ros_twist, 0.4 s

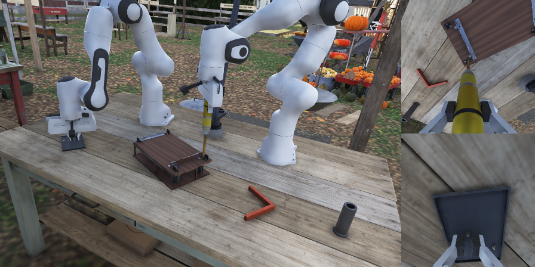R 487 -493 29, 0 0 -100, 74 -67 0, 10. L 380 123 298, 0 1 -100, -75 -66 -1, 34. Camera 1263 510 648, -82 -38 -43, -45 89 8

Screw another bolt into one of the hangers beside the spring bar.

right_twist: {linear: {x: 0.000, y: -0.001, z: -0.024}, angular: {x: 0.00, y: 0.00, z: 0.00}}
right_gripper: {position: 0.010}
left_twist: {linear: {x: 0.000, y: 0.000, z: -0.014}, angular: {x: 0.00, y: 0.00, z: 0.00}}
left_gripper: {position: 0.000}
